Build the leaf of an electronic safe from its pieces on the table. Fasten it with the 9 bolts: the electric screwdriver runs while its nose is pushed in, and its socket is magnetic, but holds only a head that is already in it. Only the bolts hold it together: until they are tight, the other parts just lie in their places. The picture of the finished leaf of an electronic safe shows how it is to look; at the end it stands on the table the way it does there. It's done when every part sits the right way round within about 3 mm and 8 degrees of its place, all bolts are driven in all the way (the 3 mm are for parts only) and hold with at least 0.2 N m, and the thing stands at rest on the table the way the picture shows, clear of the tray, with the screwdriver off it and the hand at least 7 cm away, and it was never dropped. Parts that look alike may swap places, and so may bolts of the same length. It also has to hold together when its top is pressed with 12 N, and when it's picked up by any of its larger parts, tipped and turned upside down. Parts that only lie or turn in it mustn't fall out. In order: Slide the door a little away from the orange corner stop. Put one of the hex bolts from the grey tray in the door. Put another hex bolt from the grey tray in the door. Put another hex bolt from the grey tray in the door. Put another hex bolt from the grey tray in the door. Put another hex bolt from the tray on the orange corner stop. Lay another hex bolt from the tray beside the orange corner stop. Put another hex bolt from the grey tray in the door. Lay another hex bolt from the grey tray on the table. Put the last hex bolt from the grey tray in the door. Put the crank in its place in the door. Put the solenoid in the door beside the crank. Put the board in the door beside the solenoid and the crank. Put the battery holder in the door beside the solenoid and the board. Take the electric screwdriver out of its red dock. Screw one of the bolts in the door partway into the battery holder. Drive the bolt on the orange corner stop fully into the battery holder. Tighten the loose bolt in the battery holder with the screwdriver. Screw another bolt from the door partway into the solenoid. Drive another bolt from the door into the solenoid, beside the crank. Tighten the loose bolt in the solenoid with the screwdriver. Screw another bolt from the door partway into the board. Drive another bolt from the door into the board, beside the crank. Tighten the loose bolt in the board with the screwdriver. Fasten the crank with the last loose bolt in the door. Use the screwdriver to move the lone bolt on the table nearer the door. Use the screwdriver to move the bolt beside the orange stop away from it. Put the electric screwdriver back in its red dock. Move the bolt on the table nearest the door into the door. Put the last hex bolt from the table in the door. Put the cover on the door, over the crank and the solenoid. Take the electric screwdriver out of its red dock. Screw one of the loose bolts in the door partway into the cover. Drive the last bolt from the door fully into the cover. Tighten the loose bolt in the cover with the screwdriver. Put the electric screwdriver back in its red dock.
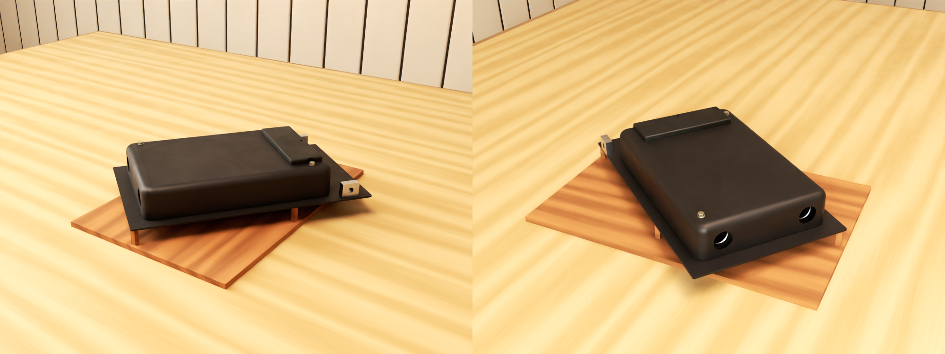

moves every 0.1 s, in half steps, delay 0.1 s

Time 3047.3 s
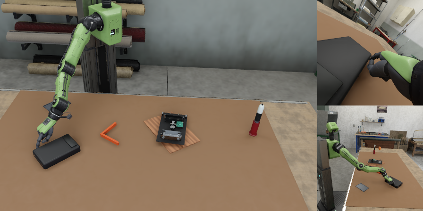C537 R356795546490599488438484424000t533578594i530611620m505540564r490538558e366738644

R497468503500510500500i499499501
R500460500500512500500
R503452500500512500500i499500500
R503448503500512500500
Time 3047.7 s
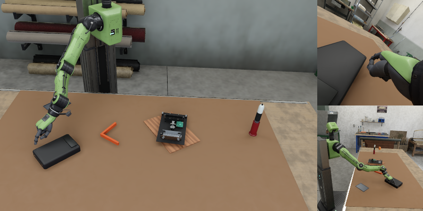C537 R356788546489599488432484429000t533578594i529610621m505540564r490538558e364736644

R501460504501510502500
hold
hold
R500502500500500500500
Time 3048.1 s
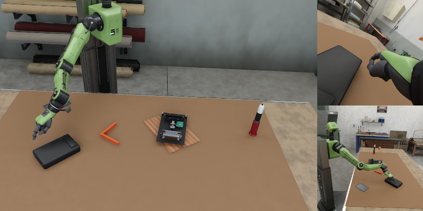C537 R356781547488599489428484432000t533578594i529610621m505540564r490538558e363735643

hold
R501500502
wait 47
Rt500498502i499500500
Rt499485515i496499501m500500502r500500501
Rt493453531i491498502m501501505r500500503
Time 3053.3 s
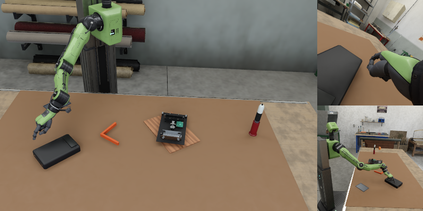C537 R356782547488599489428484432000t533577596i528610621m505540564r490538558e363735643

Rt488426527i489496502m501501506r500501505
Rt486434513m501502507r500502506
Rt488454499i495497501m500502505
Rt493478496m500502504r500501503
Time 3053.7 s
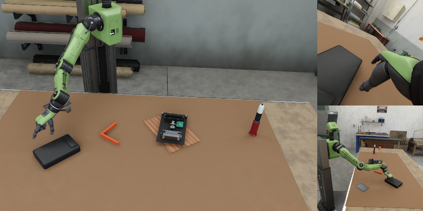C537 R356782547488599489428484432056t520503627i517606623m506542572r490539564e363735643

hold
hold
hold
hold
hold
